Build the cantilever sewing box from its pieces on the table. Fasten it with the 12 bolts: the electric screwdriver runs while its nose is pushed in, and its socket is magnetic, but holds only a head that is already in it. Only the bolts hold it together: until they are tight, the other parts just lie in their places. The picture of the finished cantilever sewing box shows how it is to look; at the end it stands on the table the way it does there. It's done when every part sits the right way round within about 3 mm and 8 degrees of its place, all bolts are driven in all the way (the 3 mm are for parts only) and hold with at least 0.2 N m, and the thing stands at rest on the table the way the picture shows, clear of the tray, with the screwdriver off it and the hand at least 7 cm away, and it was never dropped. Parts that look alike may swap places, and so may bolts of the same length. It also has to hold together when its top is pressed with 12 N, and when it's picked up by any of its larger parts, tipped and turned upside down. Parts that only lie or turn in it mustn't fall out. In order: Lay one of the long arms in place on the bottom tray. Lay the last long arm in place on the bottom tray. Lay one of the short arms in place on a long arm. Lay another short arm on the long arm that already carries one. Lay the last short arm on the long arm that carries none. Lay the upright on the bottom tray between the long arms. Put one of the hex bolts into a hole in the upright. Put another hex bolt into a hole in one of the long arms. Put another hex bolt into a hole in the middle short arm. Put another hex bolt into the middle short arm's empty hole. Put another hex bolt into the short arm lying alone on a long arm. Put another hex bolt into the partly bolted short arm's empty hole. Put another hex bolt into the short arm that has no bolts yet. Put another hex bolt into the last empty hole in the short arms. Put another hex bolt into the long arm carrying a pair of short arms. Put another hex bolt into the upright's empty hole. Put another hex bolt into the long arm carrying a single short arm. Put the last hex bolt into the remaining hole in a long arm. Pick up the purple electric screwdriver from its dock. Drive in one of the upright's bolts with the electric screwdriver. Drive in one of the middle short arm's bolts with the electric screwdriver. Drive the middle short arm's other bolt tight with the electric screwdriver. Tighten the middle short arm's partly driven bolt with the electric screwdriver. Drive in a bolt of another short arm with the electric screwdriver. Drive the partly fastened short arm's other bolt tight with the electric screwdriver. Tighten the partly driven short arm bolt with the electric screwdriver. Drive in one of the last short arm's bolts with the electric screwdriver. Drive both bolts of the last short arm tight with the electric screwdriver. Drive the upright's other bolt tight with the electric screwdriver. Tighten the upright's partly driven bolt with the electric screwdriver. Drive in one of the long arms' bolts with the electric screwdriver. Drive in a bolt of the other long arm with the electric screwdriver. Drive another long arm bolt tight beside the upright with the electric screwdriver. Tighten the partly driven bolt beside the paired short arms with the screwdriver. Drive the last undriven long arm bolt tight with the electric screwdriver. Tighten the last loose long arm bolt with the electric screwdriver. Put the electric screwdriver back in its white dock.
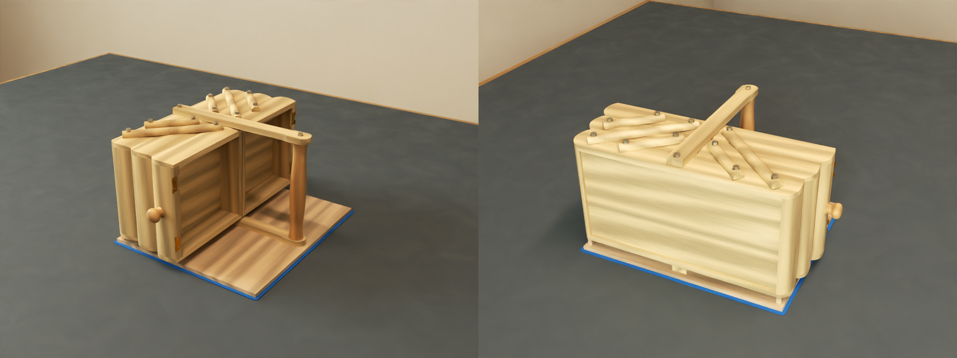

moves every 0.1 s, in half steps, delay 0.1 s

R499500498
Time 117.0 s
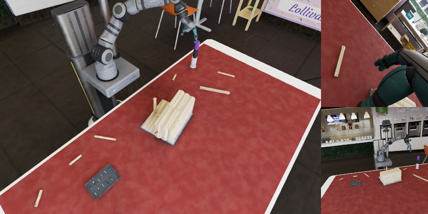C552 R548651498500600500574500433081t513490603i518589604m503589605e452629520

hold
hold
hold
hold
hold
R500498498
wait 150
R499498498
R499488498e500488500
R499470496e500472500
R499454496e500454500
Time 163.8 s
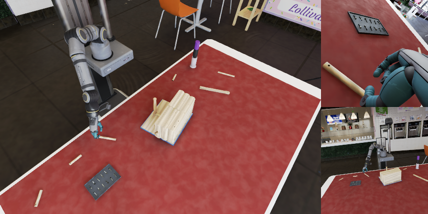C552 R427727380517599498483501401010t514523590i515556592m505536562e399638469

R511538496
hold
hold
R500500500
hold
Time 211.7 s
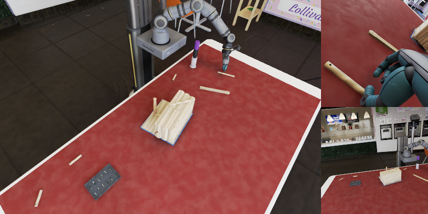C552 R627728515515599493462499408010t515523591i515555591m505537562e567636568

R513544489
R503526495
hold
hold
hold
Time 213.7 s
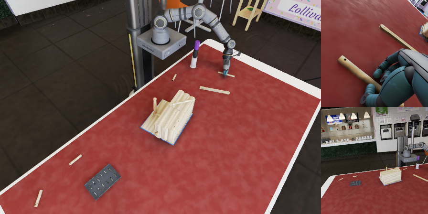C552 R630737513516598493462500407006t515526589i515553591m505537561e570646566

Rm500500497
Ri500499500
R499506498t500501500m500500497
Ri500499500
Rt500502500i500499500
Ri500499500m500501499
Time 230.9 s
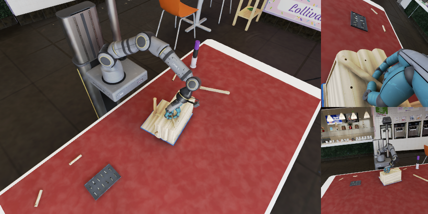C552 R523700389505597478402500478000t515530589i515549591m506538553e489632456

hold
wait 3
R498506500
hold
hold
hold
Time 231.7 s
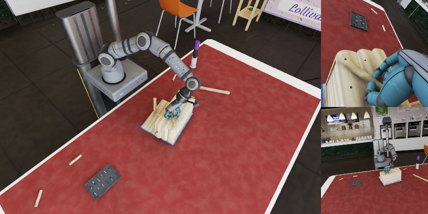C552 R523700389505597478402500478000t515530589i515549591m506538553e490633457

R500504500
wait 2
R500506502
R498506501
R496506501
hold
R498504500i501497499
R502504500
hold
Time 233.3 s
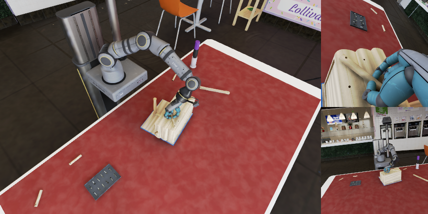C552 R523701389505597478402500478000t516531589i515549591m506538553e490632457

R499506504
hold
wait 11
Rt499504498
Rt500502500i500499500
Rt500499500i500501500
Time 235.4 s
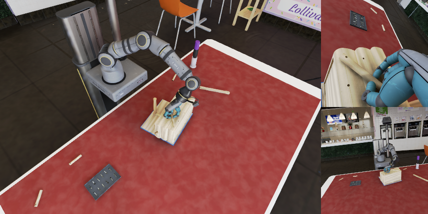C552 R523701390505597478402500478003t516529589i516551589m506538553e490632458

Rt500496501i499504502
R500498500t500497501
R500494498t500497501
R501492488502500500500i499503502
R502492474t500501500
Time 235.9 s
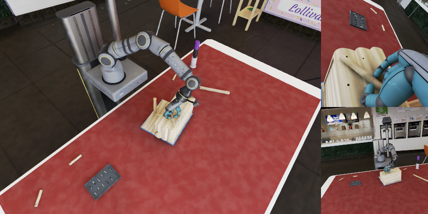C552 R523700390505598478402500478009t516525590i515555591m506538553e490632458

R507496461504502501500t499500500i500499500m500499504
R511498453506502501500i500499500m500499506
R510500451506502501500m500499506
R506500456m500500505
R503500470502500500500t500499501m500500504
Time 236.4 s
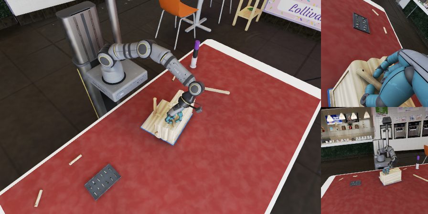C552 R525700381503598482402500479008t515525590i515555592m506536559e491639450

R501500486
hold
Rt500501500i500498500
Rt500505500i501495500
hold
Ri501495500
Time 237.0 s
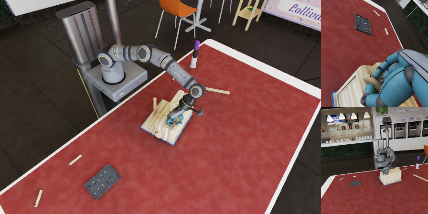C552 R525700379503598483402500479005t515526591i515552592m506536562e491643446

Ri501495500
Ri500497500
Rt500498499i500499499
Rt500501498i500497498m500500499
Rt501504497i501495497m500500497
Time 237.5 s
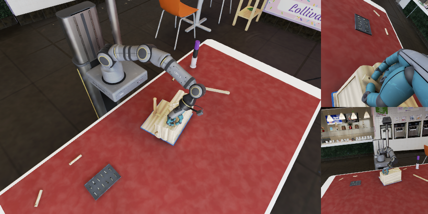C552 R525700379503598482402500479002t515527591i516548592m506536562e491642446

hold
Rt501506498i501494498m500500497
Rt500506498m500500497
hold
Ri501494497m500500497
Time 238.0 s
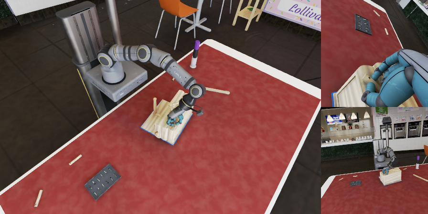C552 R525700379503598482402500479001t516528590i516547592m506536558e491642446

hold
Rm500500497
R496502499
R494502499
R492504498500500498500m500501499
Rm500501499
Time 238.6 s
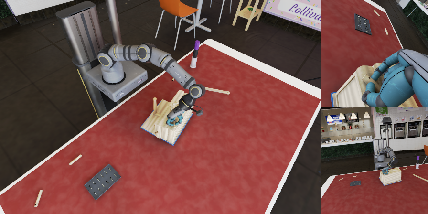C552 R525700379503598482402500479001t515528590i516547592m506536554e491642446

R496506499
R497506497
R497508497
hold
R500508500
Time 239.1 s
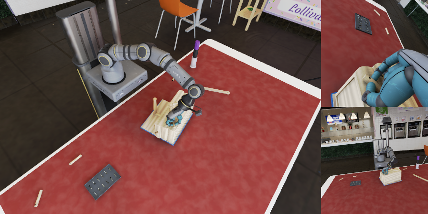C552 R524700378504598482402500479001t515528589i516546591m506537553e490641447

R504506501
hold
hold
R500506498
R499506498t500504499
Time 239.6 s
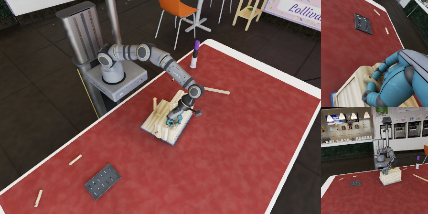C552 R524700378504598482402500479001t515529589i516547591m506537553e491641446

Ri501494497
R500506500
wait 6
Ri501495498
Rt500502500i500498499
Rt500499500i499500500
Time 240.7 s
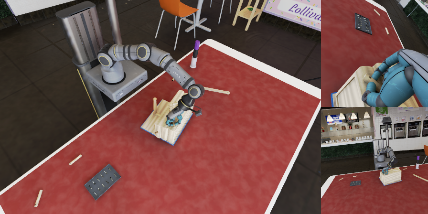C552 R524701378504598482402500479001t515529589i516546591m506537553e490641447

Ri500501500
Rt500498500i500502500
Rt500498500i500502500
Rt500496501i500504500
Rt499496501i499504501
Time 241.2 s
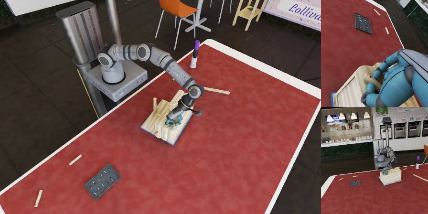C552 R524701378504598483402500479004t515526589i516548590m506537553e491641447

Rt499496501i499504501
Rt499496501i499503501
hold
hold
Rt499500502i499504501m500499509
Ri500501500
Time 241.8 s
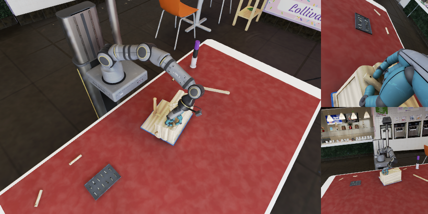C552 R524701378504598483402500479009t515523589i515552590m506537553e491641447

Rt500502500i501498499m500500506
Rt500504499i501495498m500501498
Rt500501501i500502501m500500501
R498498500
R498484501t500499503i499504502
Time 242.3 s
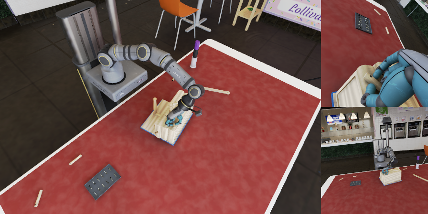C552 R525701379504598483402501479006t515526589i515552590m506537560e491641447

R496468509t499499502i499502501
R493454531
R489448555
R485444572
R483442580
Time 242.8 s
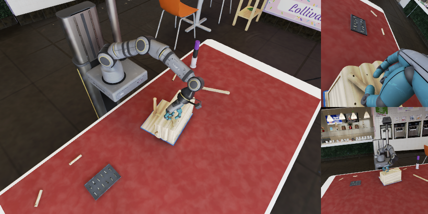C552 R523693385504598482402501479008t514525591i515555592m506536562e489635451

R484448576
R486458567
R490468551
R492476535
R495486519
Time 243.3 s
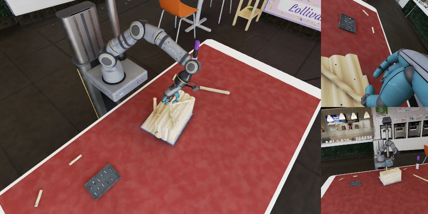C552 R520683400505598482402501479008t514525591i515555592m506536562e483622463

hold
hold
hold
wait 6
R499502498
R501514486500502500500
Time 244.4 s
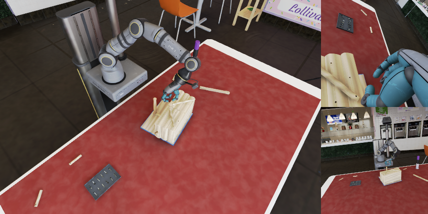C552 R520682402504598483402500479008t514525591i515555592m506536562e482620464

R505530472t500499500i500501500
R509548455502504500500
R511560445t500498500
R509564447500504500500
R507560454
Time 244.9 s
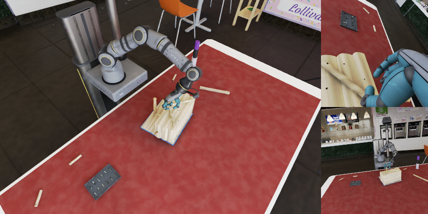C552 R522691394503599483402500481010t514523591i514555592m506536562e486626459

R503550472
R501538486
R499522496
hold
hold
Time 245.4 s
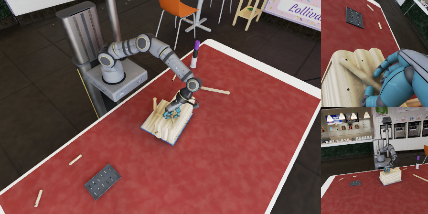C552 R522700389503598483402500482010t514523591i514556592m506536562e490634455

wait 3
Rt500503500i500498500
Rt500502499i500498499
Rt501504498i501496498m500500498
Rt501505498i501495498m500500497
hold
Rm500500497
Ri500499500m500500497
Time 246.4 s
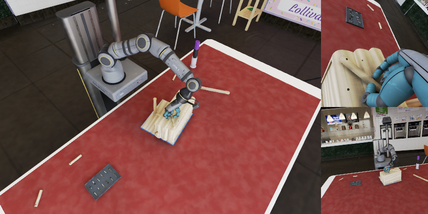C552 R522700389503598483402500482003t515528589i515550590m506536559e490634455

Rt500502500i500498500
Rm500500497
Rt500504499i500497499
Ri500496499m500500497
hold
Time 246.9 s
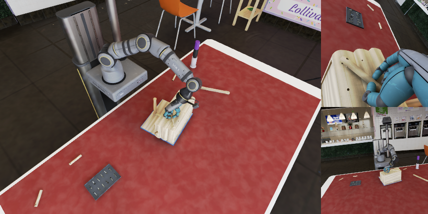C552 R522700389503598483402500482001t515529590i515549590m506536555e490634455

Ri501496499m500501498
Rt501505498
hold
hold
Rt500505498i500496498
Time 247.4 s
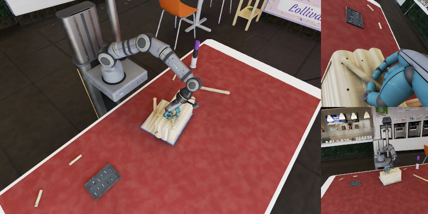C552 R522700389503598483402500482001t515530590i516549591m506537553e490633455

hold
hold
hold
R500494500
R500482500
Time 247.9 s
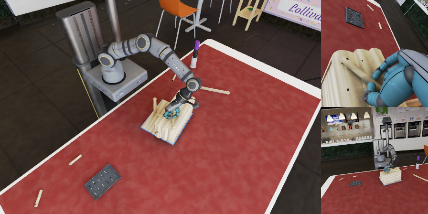C552 R522700389503598483402500482001t515530590i515549591m506537553e490633455

R500480498i501495498
R500486498
hold
hold
R498498500
